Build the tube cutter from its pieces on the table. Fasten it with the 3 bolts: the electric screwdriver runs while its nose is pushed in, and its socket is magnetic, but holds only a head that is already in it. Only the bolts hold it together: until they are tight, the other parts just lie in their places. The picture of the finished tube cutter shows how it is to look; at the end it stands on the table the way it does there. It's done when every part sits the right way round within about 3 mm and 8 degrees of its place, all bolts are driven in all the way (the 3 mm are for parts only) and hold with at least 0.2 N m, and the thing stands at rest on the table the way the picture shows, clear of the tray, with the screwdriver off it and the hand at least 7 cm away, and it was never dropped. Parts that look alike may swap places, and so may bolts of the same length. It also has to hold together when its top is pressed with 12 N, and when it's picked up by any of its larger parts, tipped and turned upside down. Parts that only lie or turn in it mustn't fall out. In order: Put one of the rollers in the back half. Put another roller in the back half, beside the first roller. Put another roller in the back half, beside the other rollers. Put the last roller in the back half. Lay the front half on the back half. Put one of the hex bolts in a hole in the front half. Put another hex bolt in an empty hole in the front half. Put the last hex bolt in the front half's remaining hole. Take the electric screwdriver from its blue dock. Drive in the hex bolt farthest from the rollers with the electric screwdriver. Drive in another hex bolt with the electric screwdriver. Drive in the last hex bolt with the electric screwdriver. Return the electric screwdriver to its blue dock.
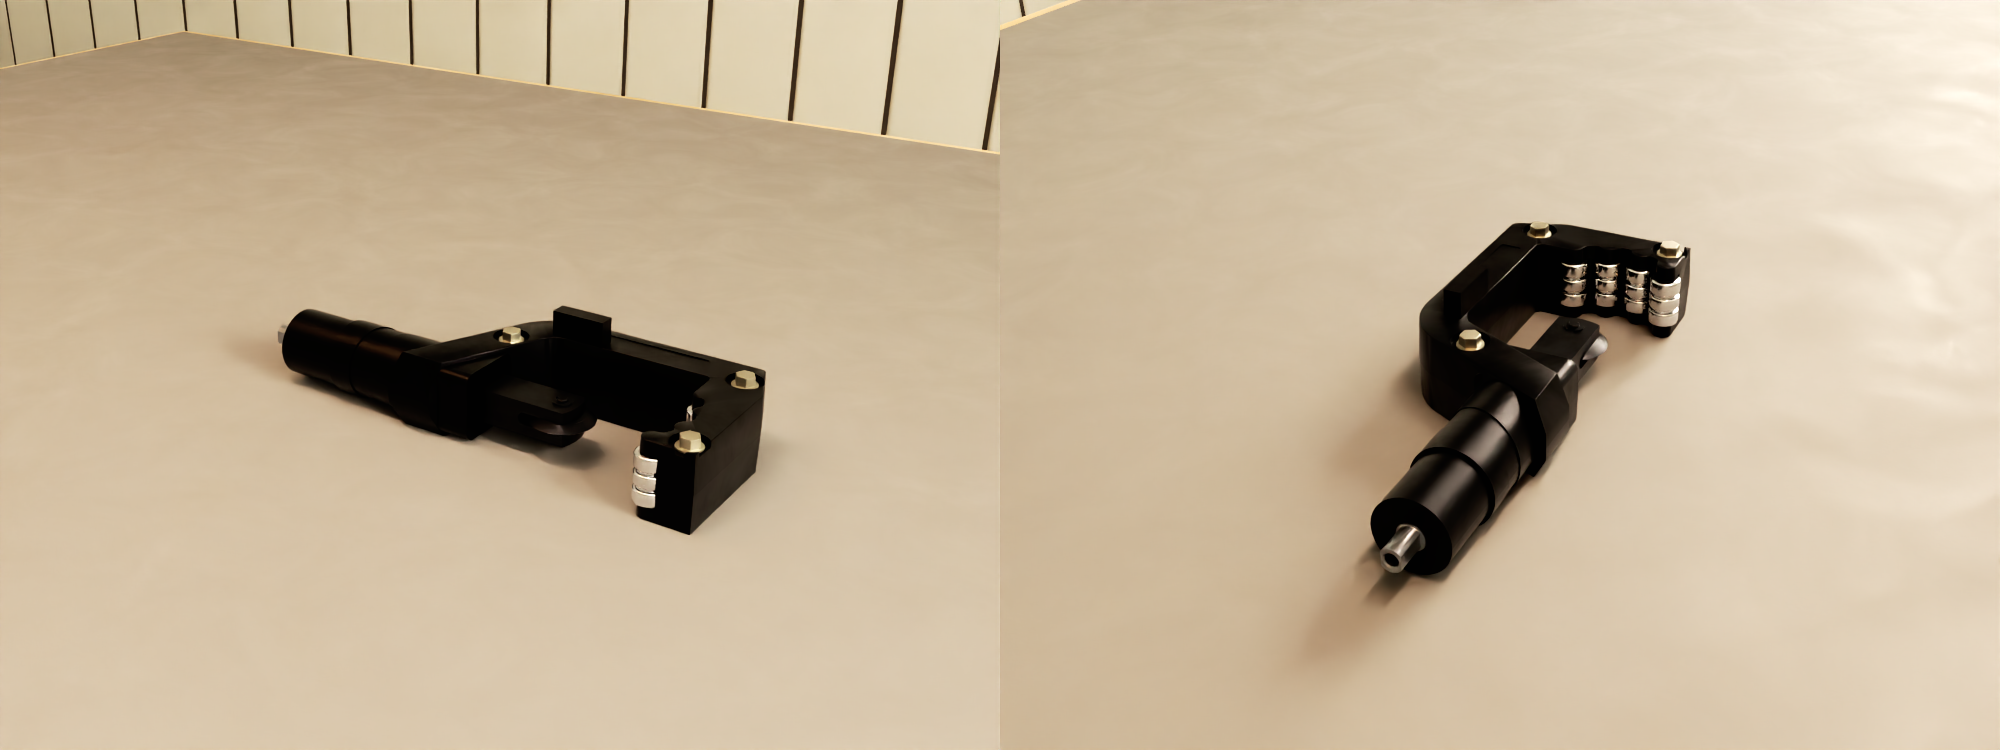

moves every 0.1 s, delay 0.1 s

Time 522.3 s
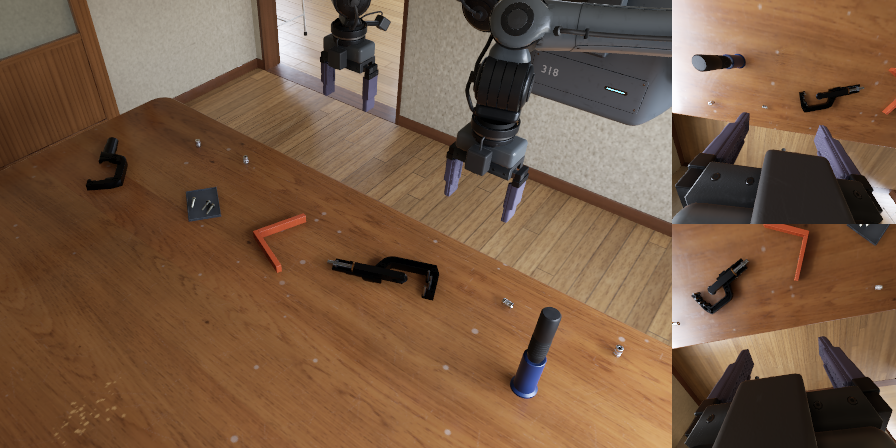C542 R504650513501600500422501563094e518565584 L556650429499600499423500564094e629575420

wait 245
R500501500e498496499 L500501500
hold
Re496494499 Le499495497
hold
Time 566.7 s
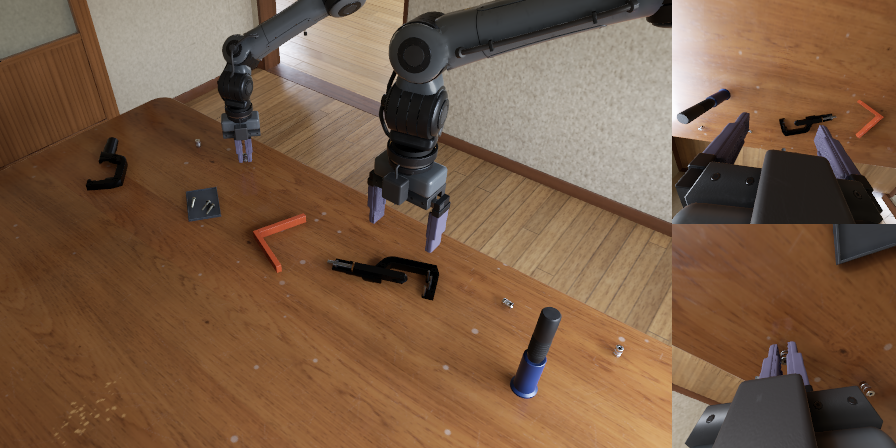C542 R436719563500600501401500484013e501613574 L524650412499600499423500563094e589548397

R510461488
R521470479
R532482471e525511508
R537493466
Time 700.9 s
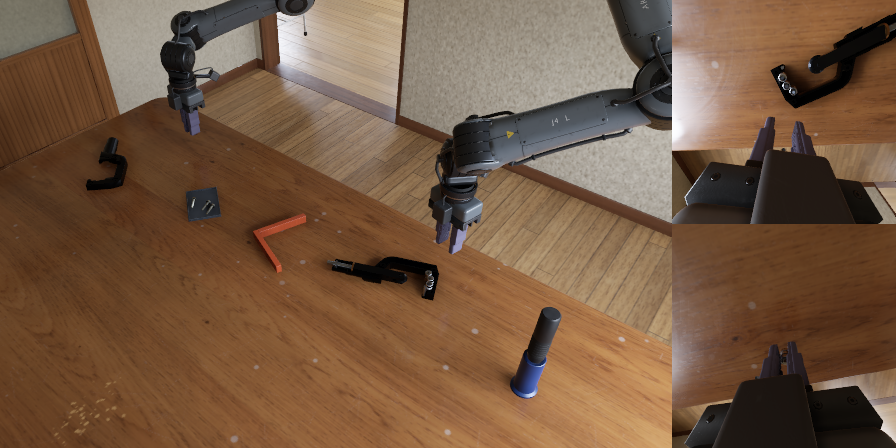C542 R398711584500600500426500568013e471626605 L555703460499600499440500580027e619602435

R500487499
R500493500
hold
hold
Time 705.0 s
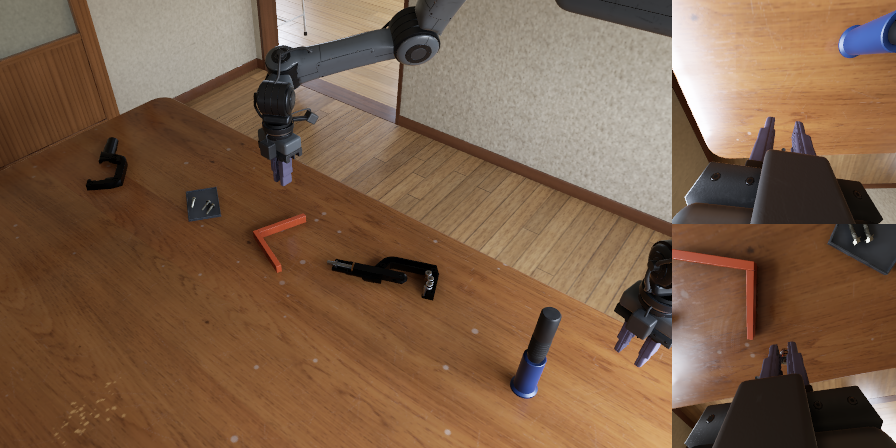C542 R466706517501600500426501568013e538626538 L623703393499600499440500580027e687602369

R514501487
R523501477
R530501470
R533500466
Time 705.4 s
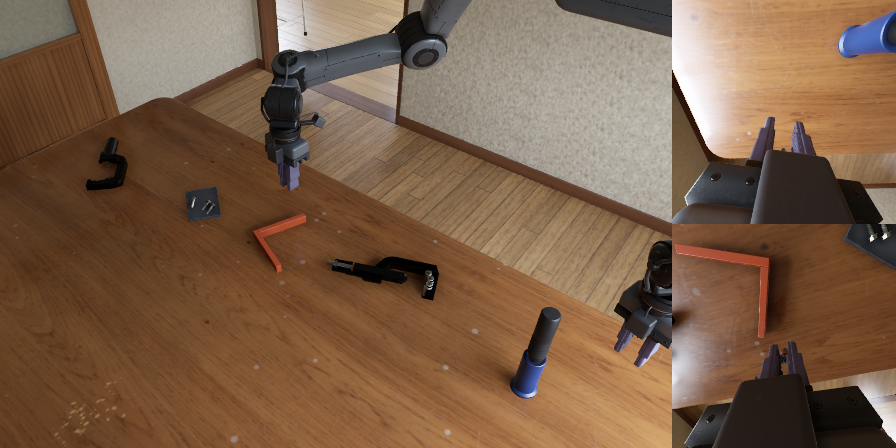C542 R474706510501600500426500568013e546630535 L623703393499600499440500580027e687602369

R534500466
R535500468e529510484
R536501469e536511478
R536501468e539509477
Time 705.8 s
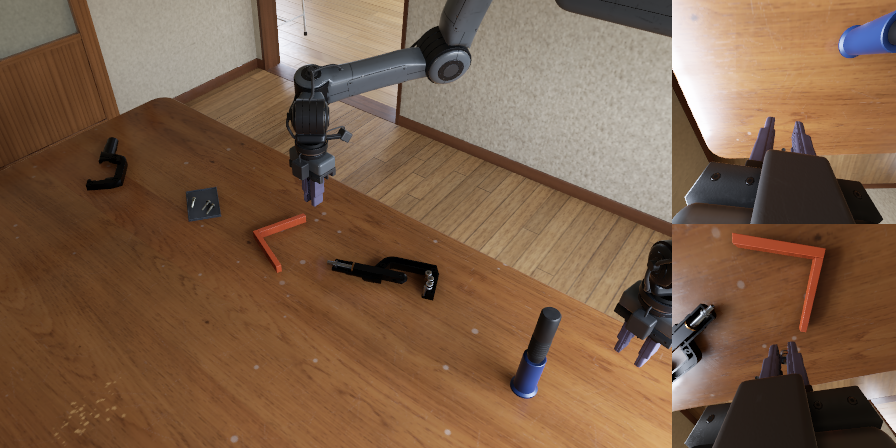C542 R489706495500600500426500568013e560635527 L623703393499600499440500580027e687602369

R535500468
R534499468
R533499468
R535500466
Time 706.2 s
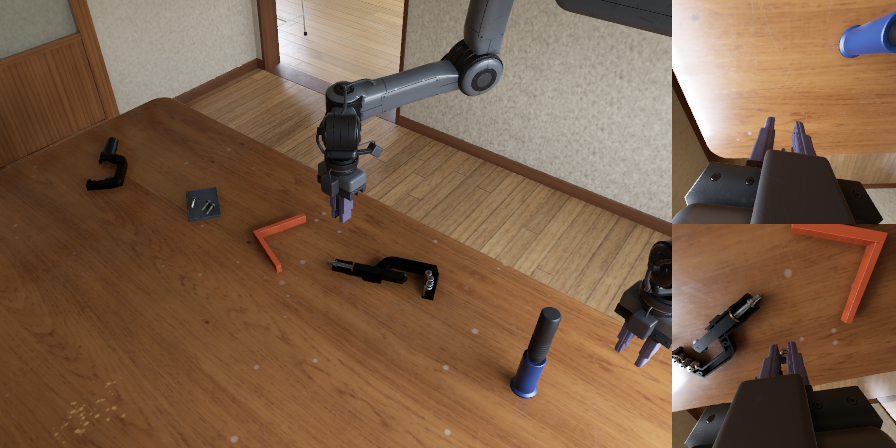C542 R504706481501600500426500568013e572636524 L623703393499600499440500580027e687602369

R535500466
R535500466
R534500466
R534500466
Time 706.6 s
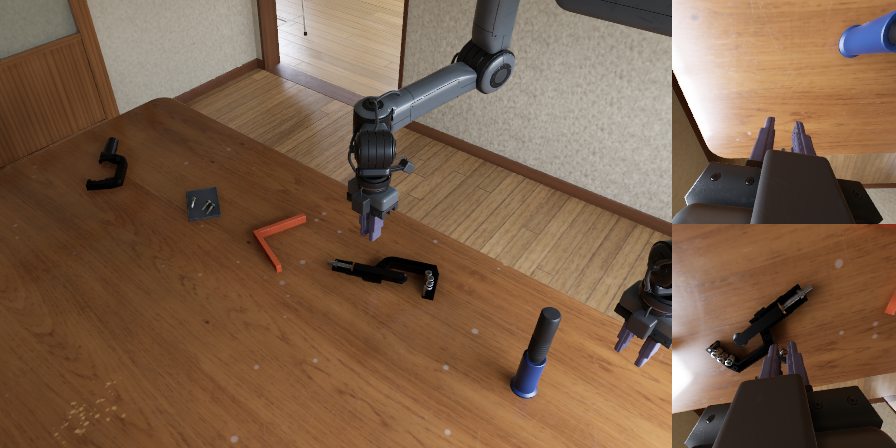C542 R520706466501600500426500568013e575635526 L623703393499600499440500580027e687602369

R534500466
R534502466
R533504467
R526510473
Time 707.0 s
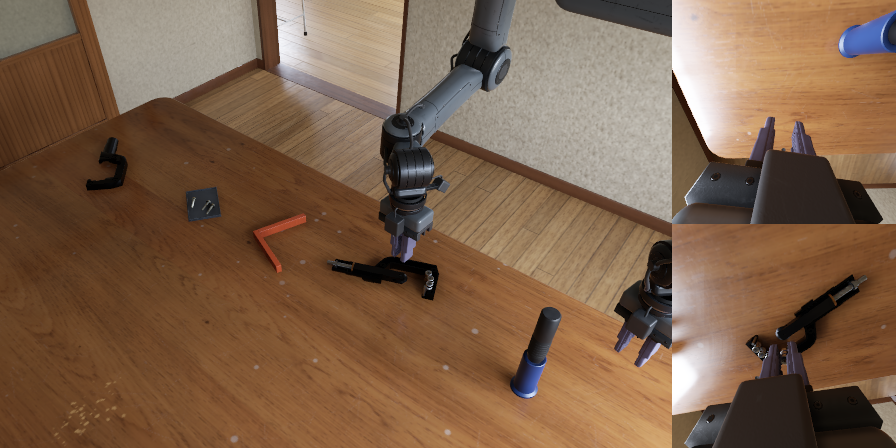C542 R535706451501600500426500568013e572635526 L623703393499600499440500580027e687602369

R519515480
R510515490
R504513497
R501508500
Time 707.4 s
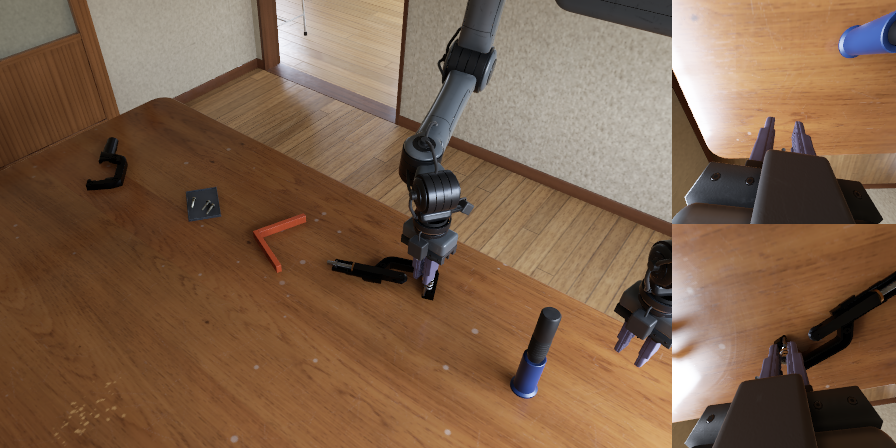C542 R542712444501600500426500568013e565635525 L623703393499600499440500580027e687602369

R499503500
hold
hold
hold
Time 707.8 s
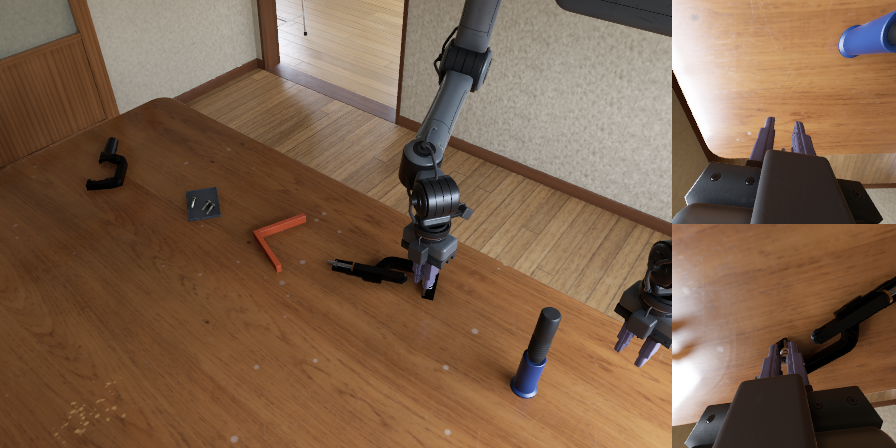C542 R542714444501600500426501568013e565635525 L623703393499600499440500580027e687602369

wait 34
R500501501
R500503501
R500505501
R500505500
R500504500
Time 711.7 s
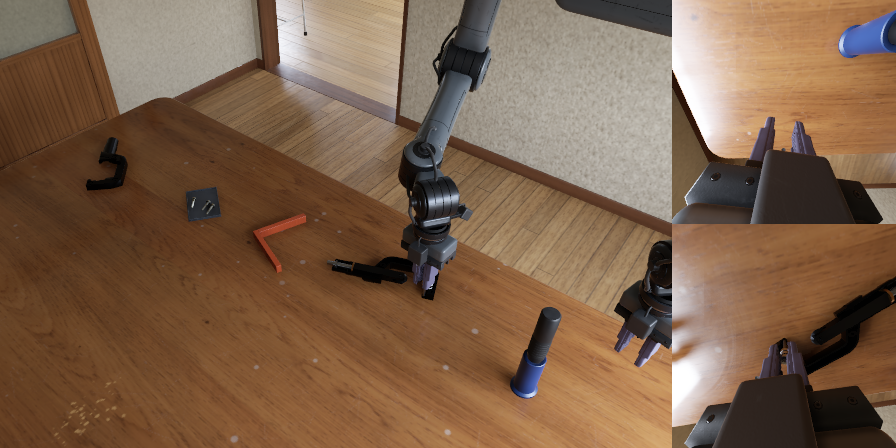C542 R542715444501600500426501568013e563635525 L623703393499600499440500580027e687602369

R500503500
R500502500
R500502501
R500503501
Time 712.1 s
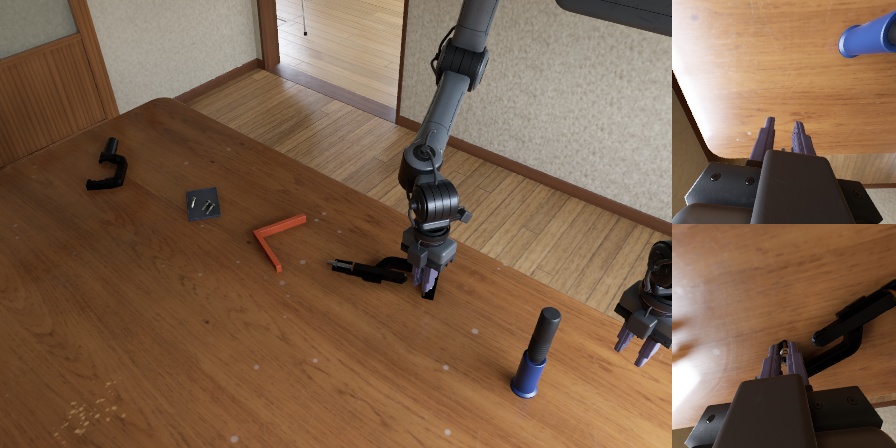C542 R542716444501600500426501568013e563635525 L623703393499600499440500580027e687602369

R500504501
R500504500
R500504500
R500500500
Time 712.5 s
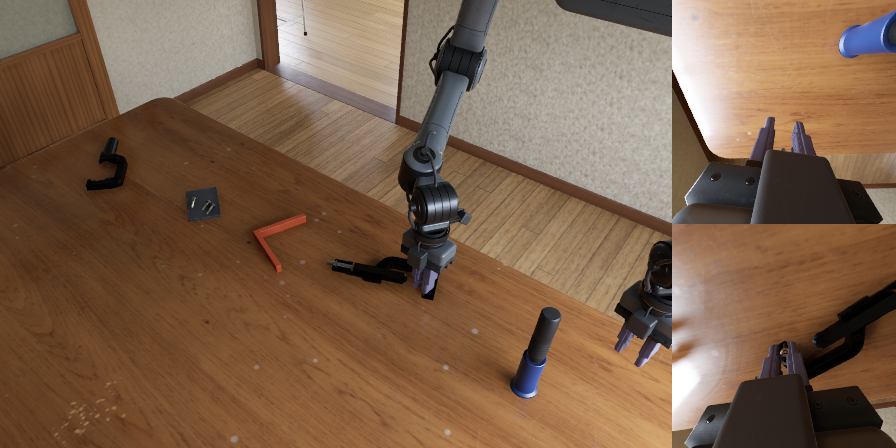C542 R542718444501600500426501568013e562635525 L623703393499600499440500580027e687602369

hold
hold
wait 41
R501501500
R501501501
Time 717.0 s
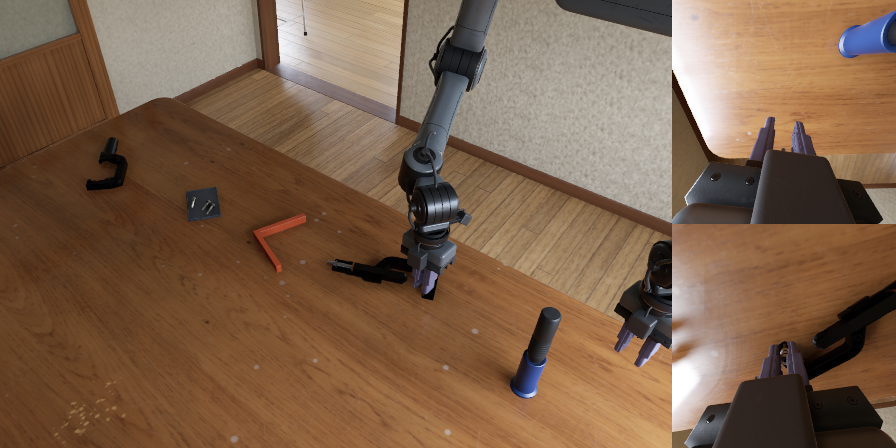C542 R542718444501600500426501568013e562635525 L623703393499600499440500580027e687602369

hold
R500501501
R500501501
R500501501
hold
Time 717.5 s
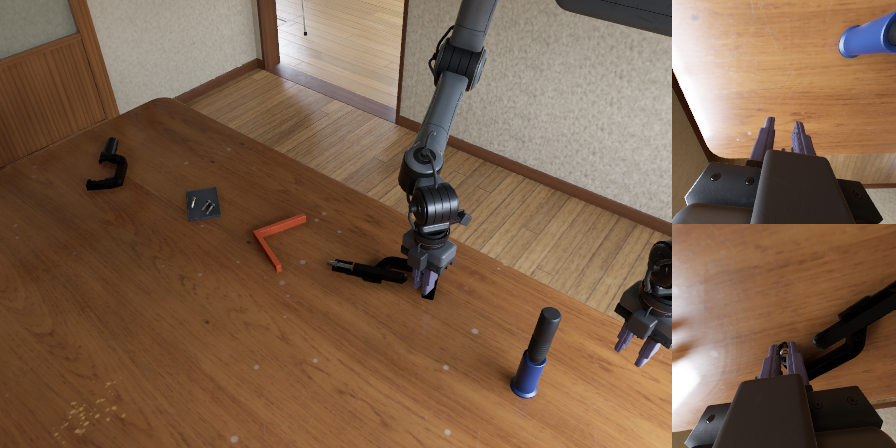C542 R542718444501600500426501568013e562635525 L623703393499600499440500580027e687602369

hold
R499501501
R499501500
R500501500
R500501500
R500501500
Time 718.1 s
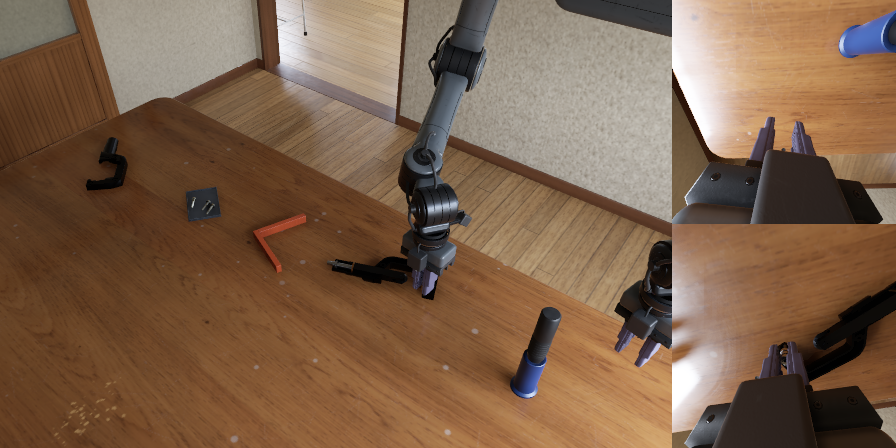C542 R542719444501600500426501568013e561635525 L623703393499600499440500580027e687602369

R500501500
R500501501
hold
hold
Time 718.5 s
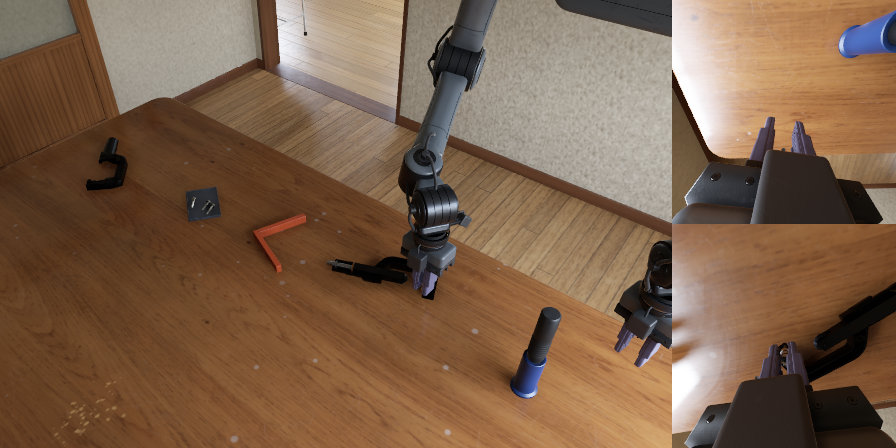C542 R542719444501600500426501568013e561635525 L623703393499600499440500580027e687602369

hold
hold
Re516501500
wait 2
R499501500
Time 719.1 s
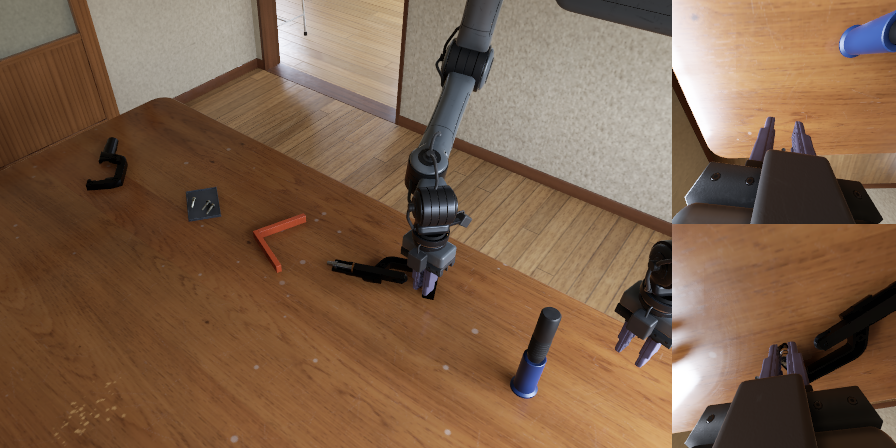C542 R543719444501600500426501568013e565635525 L623703393499600499440500580027e687602369

R499503500
R499504500
R499504500
R499505500
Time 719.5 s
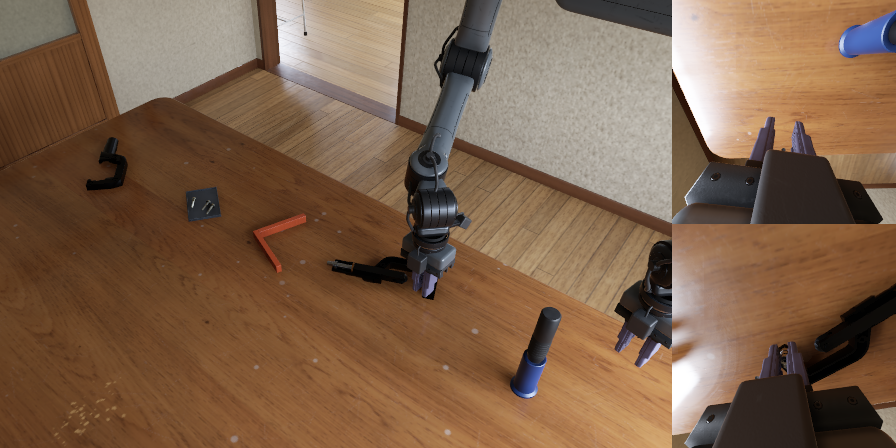C542 R543721444501600500426501568013e564635525 L623703393499600499440500580027e687602369

R499505500
R499504500
R499503500
R499502500
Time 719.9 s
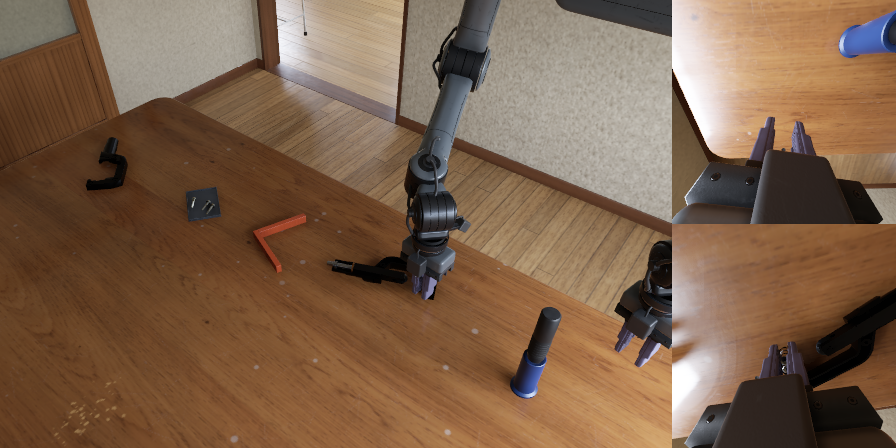C542 R543723444501600500426501568013e564635525 L623703393499600499440500580027e687602369

R500500500
hold
R499500500
hold
hold
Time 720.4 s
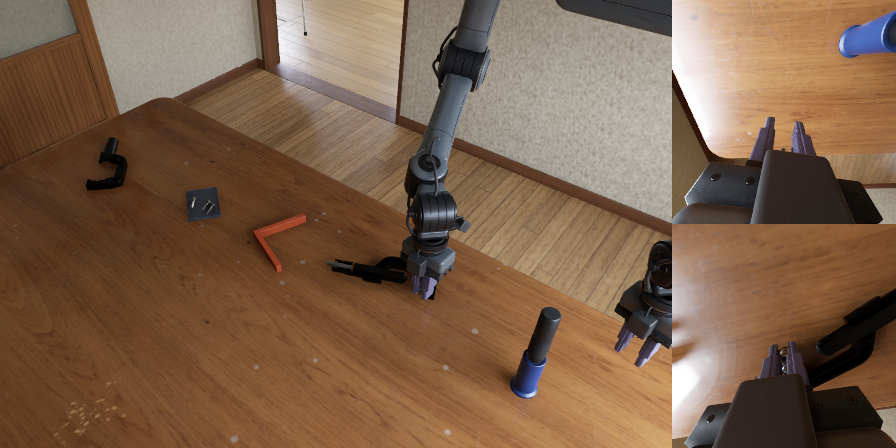C542 R543723444501600500426501568013e564635525 L623703393499600499440500580027e687602369

hold
hold
R499500500500500500514
R499500500500500500509
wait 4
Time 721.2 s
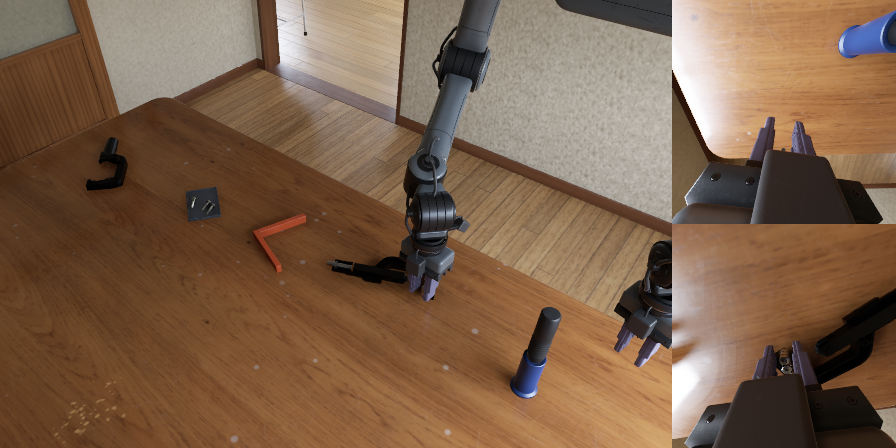C542 R542723444501600500426501568022e564635525 L623703393499600499440500580027e687602369

hold
hold
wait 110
R500497500 L498500497
R500487500 L494499490
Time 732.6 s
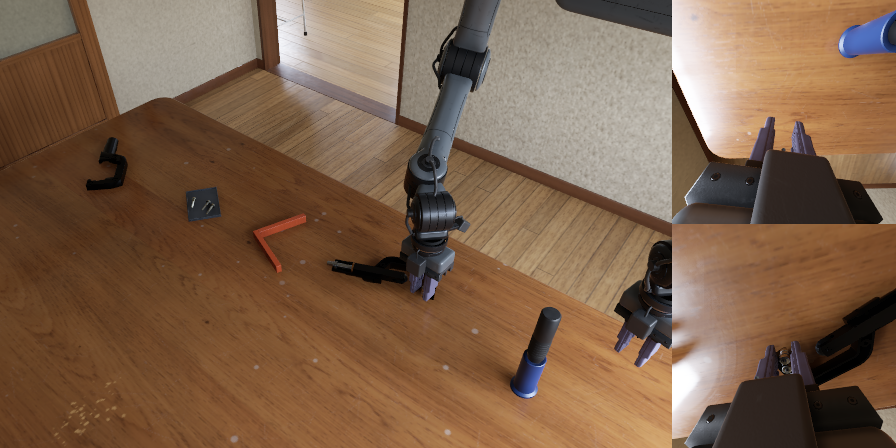C542 R542722444501600500426501568022e564635525 L623703392499600499440500580027e687602368

R500477499 L488498480
R500470499 L481498469500501500500
R500469500 L476498463
R500475500 L473498460500501500500
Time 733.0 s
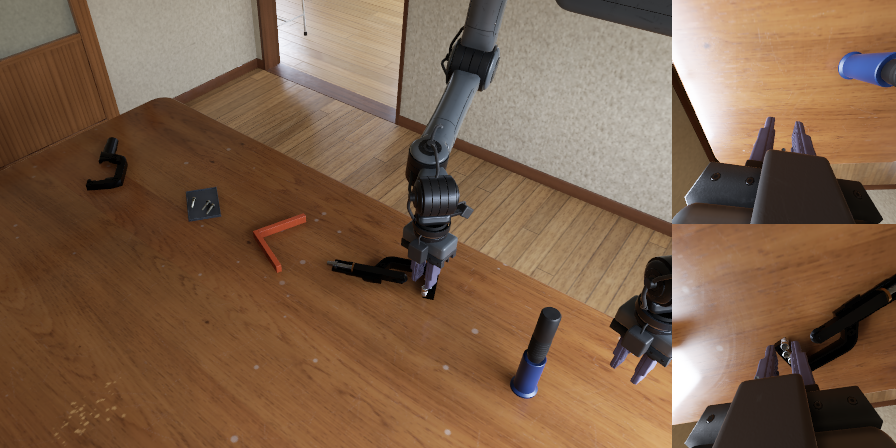C542 R542710444501600500426501568022e571635526 L615702380499600499441500581027e681602366

R500484500 L473498458500502500500
R500493500 L473498458e473494492
L472497458500501501500
L472497457
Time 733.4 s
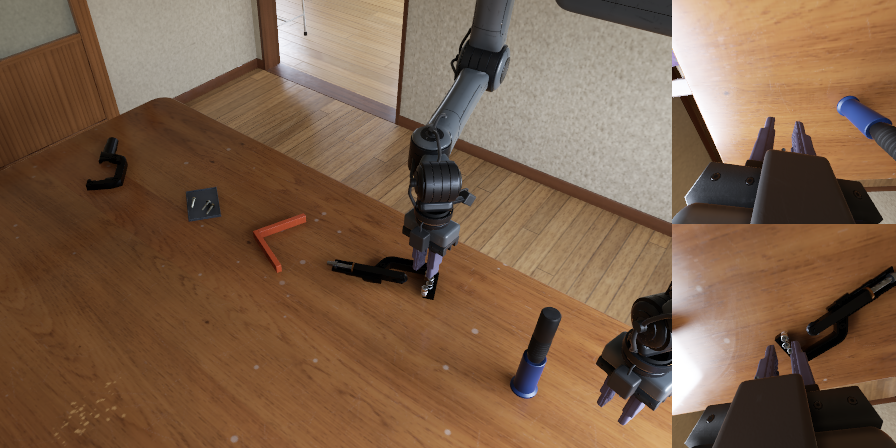C542 R542706444501600500426501568022e574635525 L603702361499600499443500582027e670600363

L474496458500501500500
L478496464
L482497471500501500500
R500500500 L487499480
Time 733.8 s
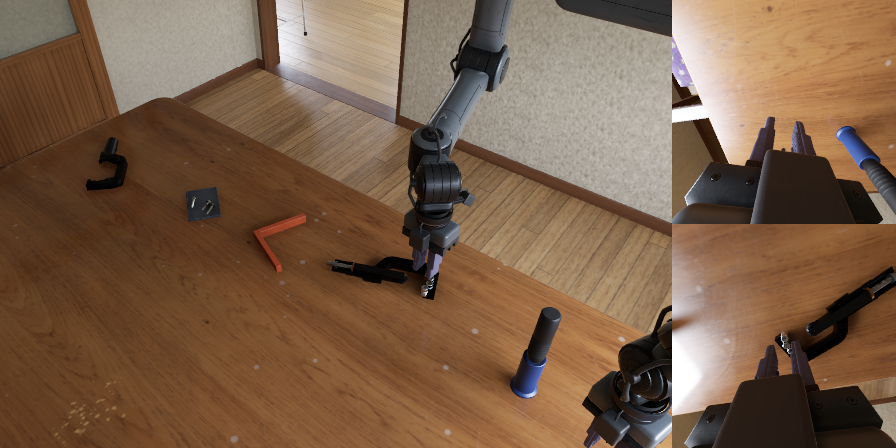C542 R542706444501600500426501568022e574635525 L593700345499600500444499583027e657598362

L492499487
L497500494
hold
hold
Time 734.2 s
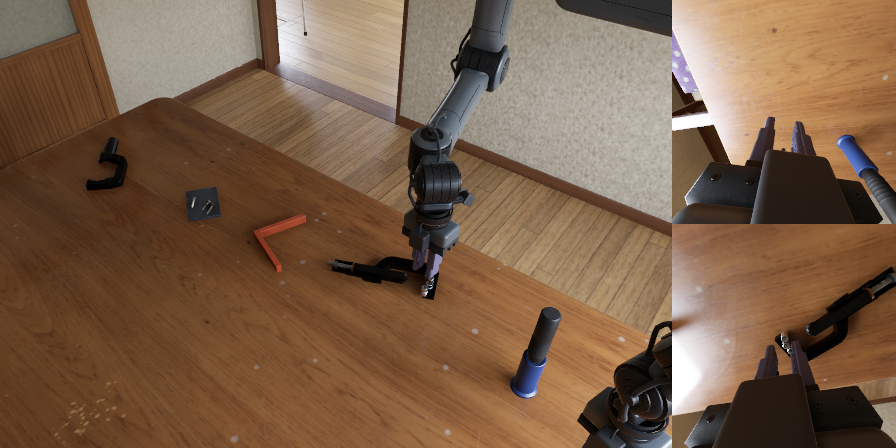C542 R542706444501600500426501568022e574635525 L591700342499600500444499583027e653597363

hold
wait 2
B501496500
B501489500
B502480500
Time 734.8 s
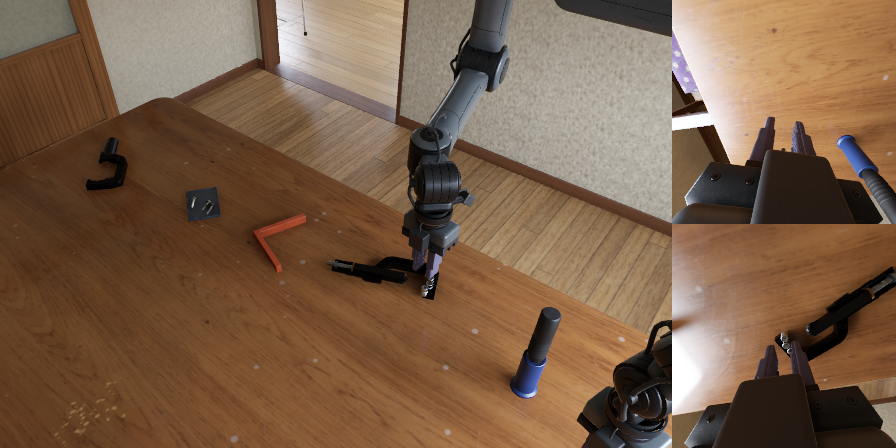C542 R541706445501600500426501568022e572635526 L590700343499600500444500583027e652597364

B504472500
B505465500
B506458501
B506452501
